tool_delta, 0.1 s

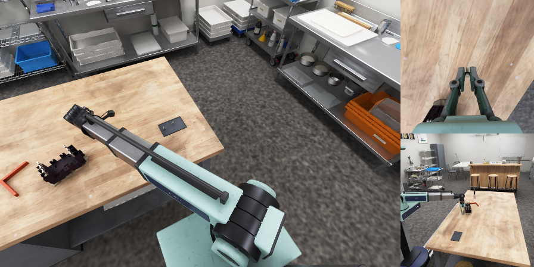R -446 789 530, 17 97 19, 76 -1 -65, 10. Base. Camera 899, 0 82 58, 100 0 0

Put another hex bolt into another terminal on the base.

R448473472500479502490 B500500500
